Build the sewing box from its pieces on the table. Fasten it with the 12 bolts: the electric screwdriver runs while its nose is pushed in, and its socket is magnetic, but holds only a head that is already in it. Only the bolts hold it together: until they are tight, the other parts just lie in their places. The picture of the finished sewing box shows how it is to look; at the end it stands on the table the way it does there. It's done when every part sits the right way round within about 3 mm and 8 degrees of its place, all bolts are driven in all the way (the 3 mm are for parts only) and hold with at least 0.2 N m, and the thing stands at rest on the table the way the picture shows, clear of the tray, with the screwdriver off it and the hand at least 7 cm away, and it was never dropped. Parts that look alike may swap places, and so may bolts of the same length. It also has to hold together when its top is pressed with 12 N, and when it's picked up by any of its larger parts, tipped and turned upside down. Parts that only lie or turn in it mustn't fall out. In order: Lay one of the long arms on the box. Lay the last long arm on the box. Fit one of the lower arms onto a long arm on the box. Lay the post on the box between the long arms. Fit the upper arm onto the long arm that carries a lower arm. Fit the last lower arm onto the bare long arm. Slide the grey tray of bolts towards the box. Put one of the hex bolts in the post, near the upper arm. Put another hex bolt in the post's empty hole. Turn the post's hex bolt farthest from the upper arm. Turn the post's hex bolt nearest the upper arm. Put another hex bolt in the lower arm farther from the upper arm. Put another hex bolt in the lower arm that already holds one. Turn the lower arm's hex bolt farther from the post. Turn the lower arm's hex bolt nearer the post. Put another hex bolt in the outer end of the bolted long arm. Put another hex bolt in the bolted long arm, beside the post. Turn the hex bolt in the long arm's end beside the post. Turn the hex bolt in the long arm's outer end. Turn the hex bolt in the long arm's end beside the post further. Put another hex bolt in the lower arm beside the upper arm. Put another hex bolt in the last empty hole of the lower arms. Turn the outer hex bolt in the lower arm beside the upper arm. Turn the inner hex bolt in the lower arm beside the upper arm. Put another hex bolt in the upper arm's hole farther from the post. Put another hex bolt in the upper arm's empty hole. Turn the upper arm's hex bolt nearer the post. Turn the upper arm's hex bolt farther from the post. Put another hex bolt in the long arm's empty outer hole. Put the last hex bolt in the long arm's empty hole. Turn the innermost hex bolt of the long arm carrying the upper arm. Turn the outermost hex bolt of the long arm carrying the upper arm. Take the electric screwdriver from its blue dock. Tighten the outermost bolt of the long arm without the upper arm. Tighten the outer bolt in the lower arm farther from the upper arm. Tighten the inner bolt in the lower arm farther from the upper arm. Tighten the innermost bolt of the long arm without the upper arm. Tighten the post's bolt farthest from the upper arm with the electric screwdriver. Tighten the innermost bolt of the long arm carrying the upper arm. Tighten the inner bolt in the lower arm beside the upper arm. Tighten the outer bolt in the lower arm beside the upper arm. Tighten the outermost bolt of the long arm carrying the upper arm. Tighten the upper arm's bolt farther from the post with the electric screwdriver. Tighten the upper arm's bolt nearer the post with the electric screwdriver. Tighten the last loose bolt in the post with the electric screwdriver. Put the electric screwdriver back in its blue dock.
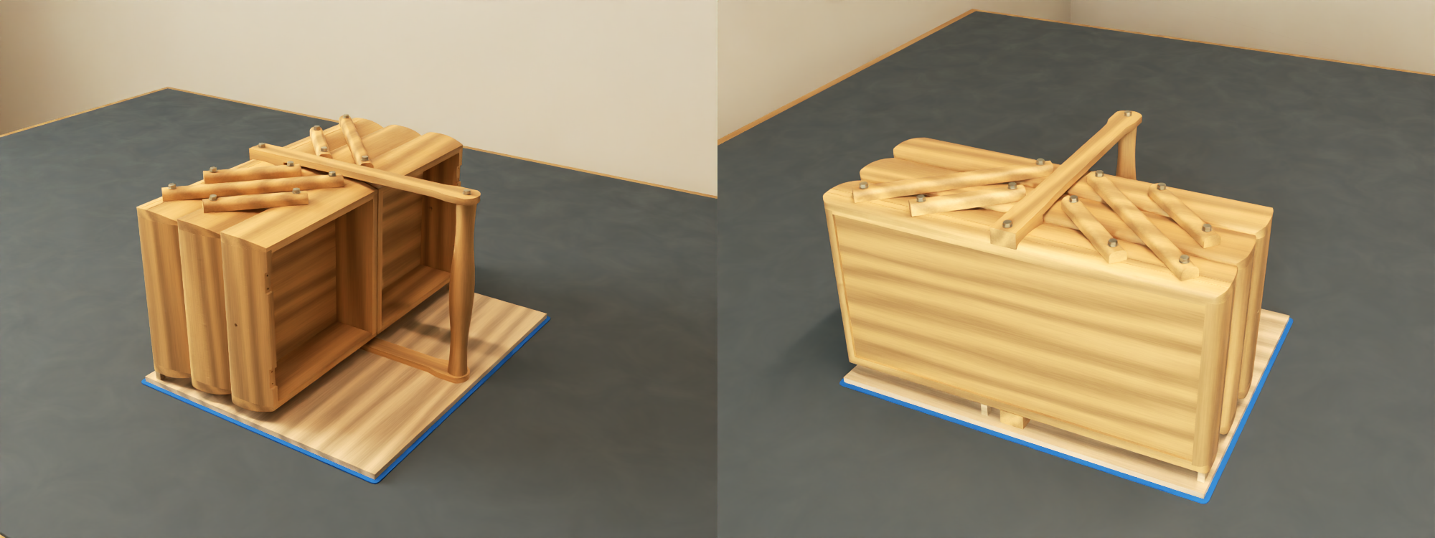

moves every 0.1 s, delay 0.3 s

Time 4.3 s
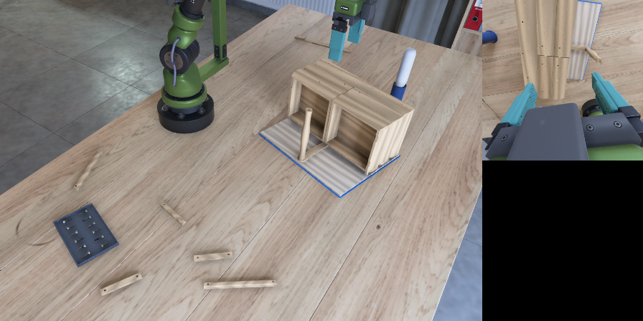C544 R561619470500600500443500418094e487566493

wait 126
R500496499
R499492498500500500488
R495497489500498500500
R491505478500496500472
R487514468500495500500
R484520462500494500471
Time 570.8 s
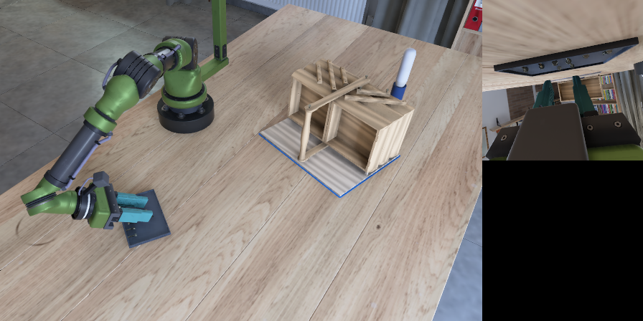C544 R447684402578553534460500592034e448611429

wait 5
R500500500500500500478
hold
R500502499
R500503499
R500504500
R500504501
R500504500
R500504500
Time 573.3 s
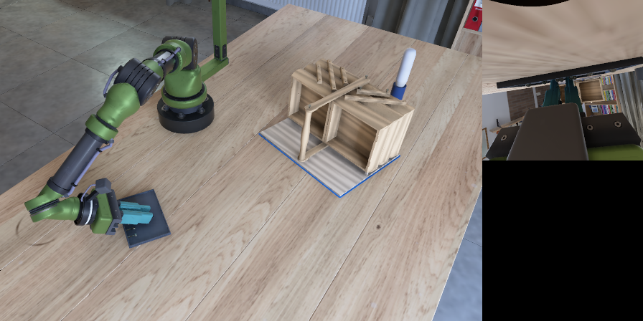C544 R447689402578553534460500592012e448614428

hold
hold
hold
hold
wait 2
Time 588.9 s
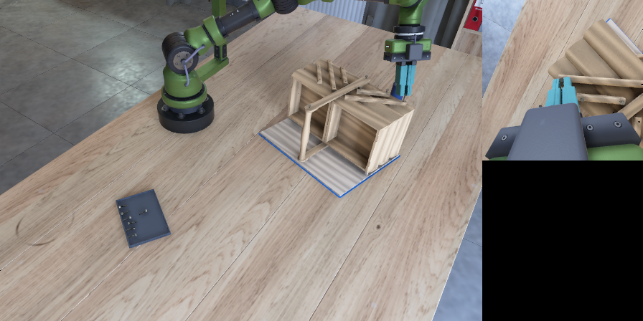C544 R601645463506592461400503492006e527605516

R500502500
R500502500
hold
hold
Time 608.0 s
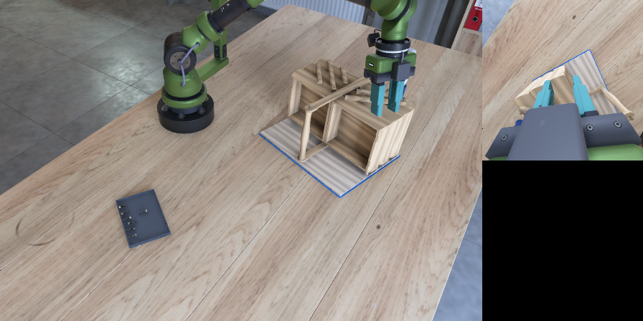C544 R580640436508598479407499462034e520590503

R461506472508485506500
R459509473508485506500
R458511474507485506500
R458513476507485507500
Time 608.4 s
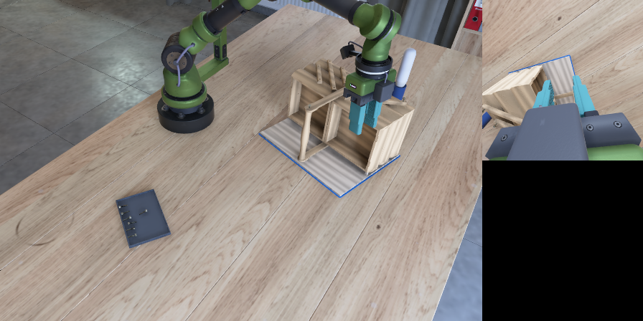C544 R565641423504600493418500443034e515586490

R458514478506485508500
R457515480506485508500
R456515482506485508500e496505483
R454515484506485509500
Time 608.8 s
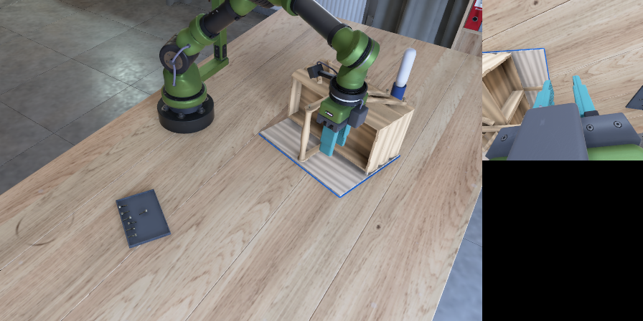C544 R547646412495600505432500427034e511586479

R453515485505484509500
R453515487504484509500
R452514489504484509500
R453514491503485510500
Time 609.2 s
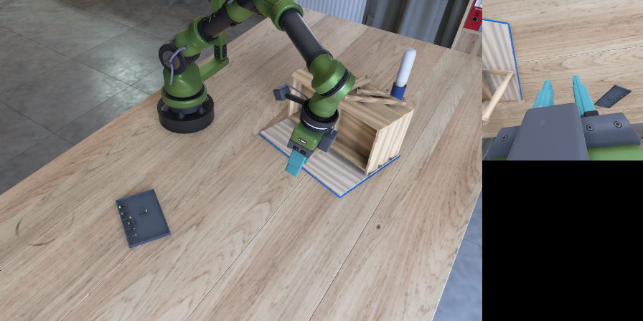C544 R528652405482598511450500413034e509587471

R453515492502485510500
R453515493502484510500
R453514494502484510500e500499502
R454514496501485511500
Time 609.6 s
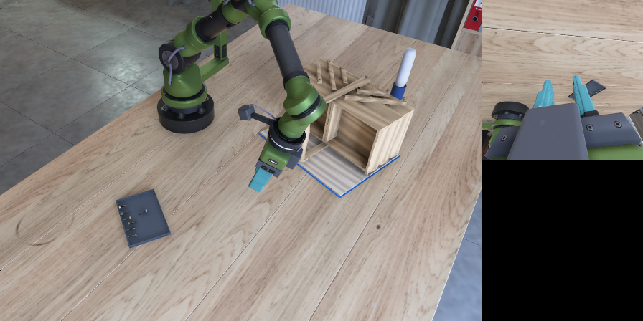C544 R507659400466594510472500404034e506587468

R455514498500485511500
R456514500500485510500
R457514502499484510500
R458514504499484510500
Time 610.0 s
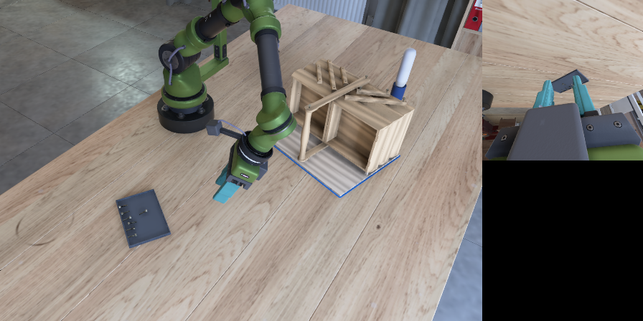C544 R487665398451587502495500400034e506586468

R459513505498485511500
R460513506497485510500
R461513507497484510500
R462513508496484510500
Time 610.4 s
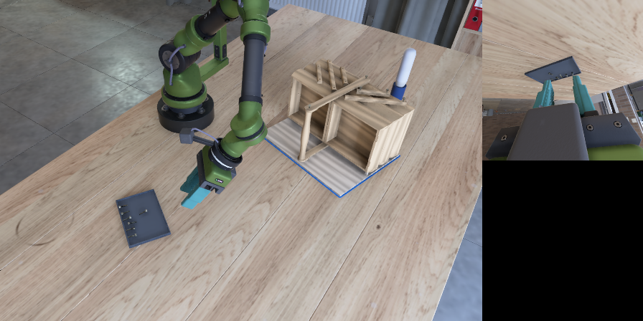C544 R468671399440579489518500402034e505584471

R464513509496485509500
R469513509496487508500
R474513507497489507500
R484512504498492504500
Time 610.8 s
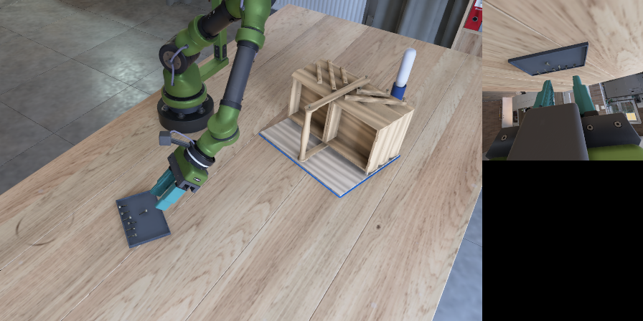C544 R451677402433568470540499408034e509585474

R494511502
R499507501
R500503500
hold
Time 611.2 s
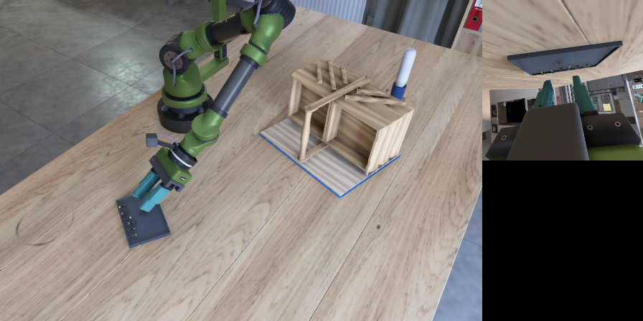C544 R442683405433562458553500415034e519596475

hold
hold
hold
hold
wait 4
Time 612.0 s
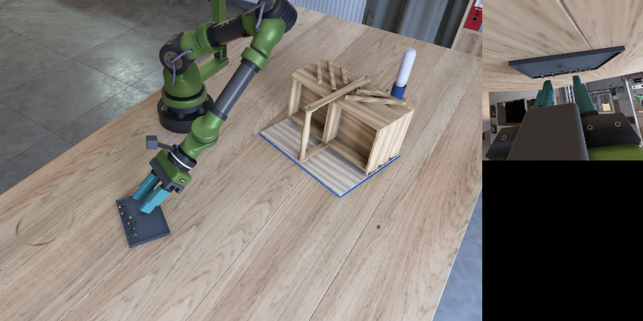C544 R442684405433562458553500415034e520598474

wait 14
R500500500500500500478
R500501500
R500503500
R500504500
R499504500
R499504500
R500504500
R501503500
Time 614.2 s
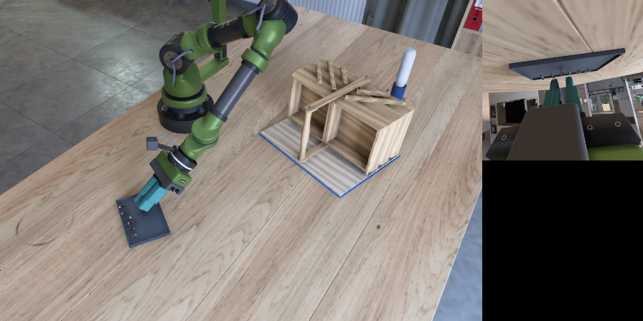C544 R442685405433562458553500415012e520599474

R501503500
R501503500
R500504500
R500504500
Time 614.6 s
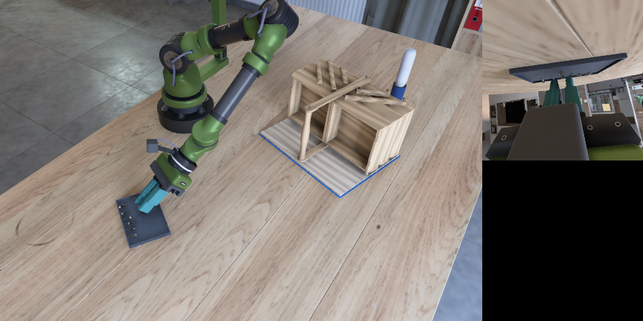C544 R442686405433562458553500415012e521601473

R500503500
R500503501
hold
R500502500
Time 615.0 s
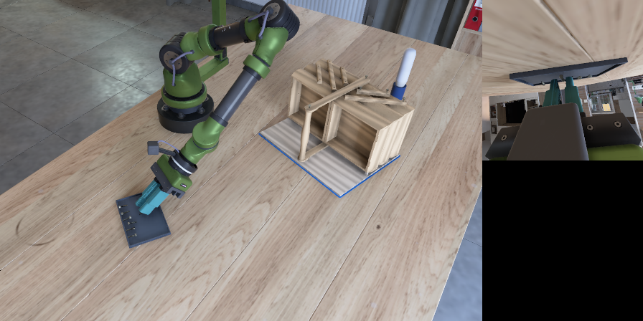C544 R442688405433562458553500415012e522602472

R500501500500500500488
R500501500
hold
hold
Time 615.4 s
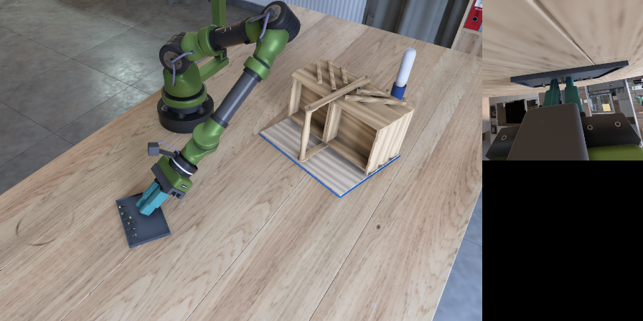C544 R442689405433562458553500415012e522603472

hold
hold
hold
hold
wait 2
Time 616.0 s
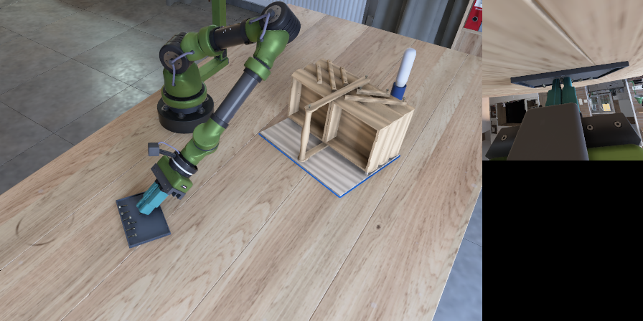C544 R442689405433562458553500415006e522604472

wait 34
R500500500
R500496500
R501491500
R505484499501500499500
R512478498502499497500
R526478496504498493500e471456513
R539481494507497490500
R546484494508496489500
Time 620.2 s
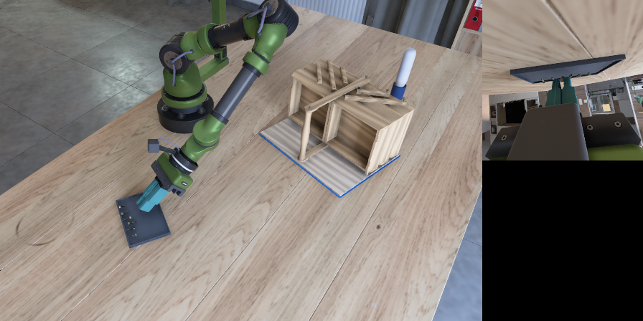C544 R443685405434563459553500415006e520599474

R547484495509496489500
R548484497509496488500
R548484500509496488500
R548484503509496488500
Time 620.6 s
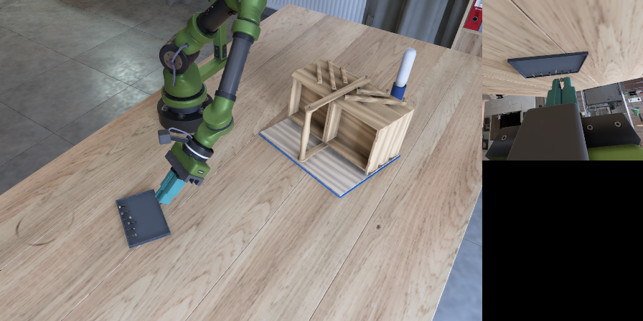C544 R458677403444574462556500417006e505580479

R549484506509496488500
R549484510509496489500
R549484513509497489500
R548484514509497489500e496497504
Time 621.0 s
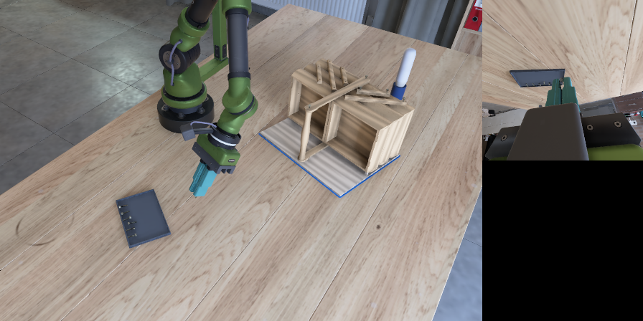C544 R479670403460587470561501421006e492571481

R546484515510496489500
R545485517510496490500
R544485518509497490500
R543484520509497490500
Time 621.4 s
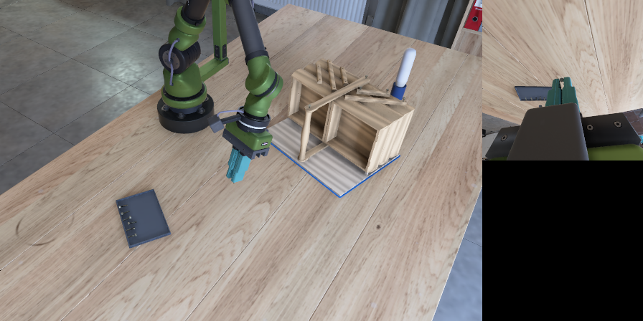C544 R499663408476595480565500424006e488569482

R543484522510496490500
R542484525510496490500
R541484527510496490500
R540482530510497490500
